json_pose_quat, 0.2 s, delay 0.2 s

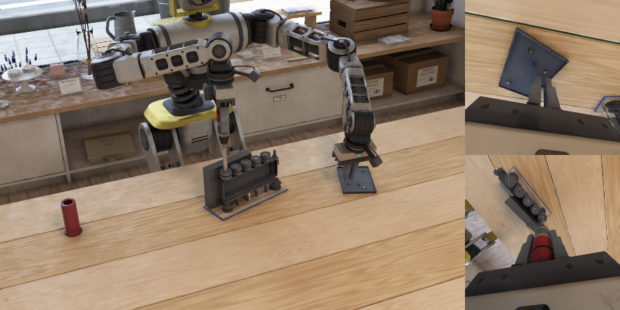R 462 -120 1028, 0 0 -100, 96 -28 0, 31. L 509 250 791, -29 5 -95, -16 -99 0, 7. Base. Camera 1830 -756 1752, -79 38 -47, 45 89 -4
{"right": {"position": [0.462, -0.120, 1.028], "rotation": [0.001, 0.799, 0.601, 0.000], "gripper": 0.031}, "left": {"position": [0.509, 0.250, 0.791], "rotation": [0.011, -0.985, 0.081, 0.150], "gripper": 0.007}, "base": [0.000, 0.000, 0.000]}

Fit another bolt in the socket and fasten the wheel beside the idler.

{"right": {"position": [0.462, -0.120, 1.029], "gripper": 0.021}, "left": {"position": [0.510, 0.249, 0.782], "rotation": [0.013, -0.984, 0.095, 0.150], "gripper": 0.009}}
